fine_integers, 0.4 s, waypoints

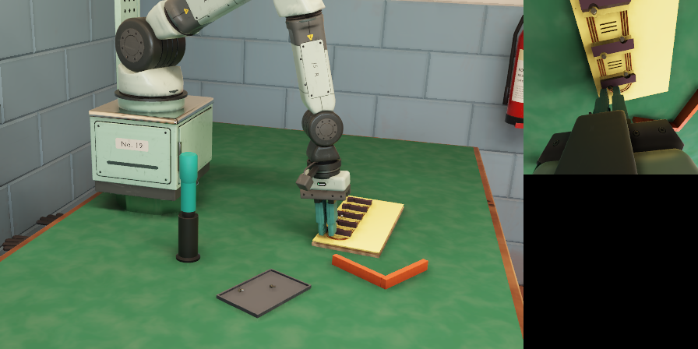R 431 -119 32, 11 3 -99, 99 -13 11, 10. Camera 577 -1385 552, -21 93 -31, 97 24 4
43084,-11882,3232,23120,20403,1617,1027

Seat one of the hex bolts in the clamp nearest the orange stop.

43080,-11884,3233,23186,20385,1622,729
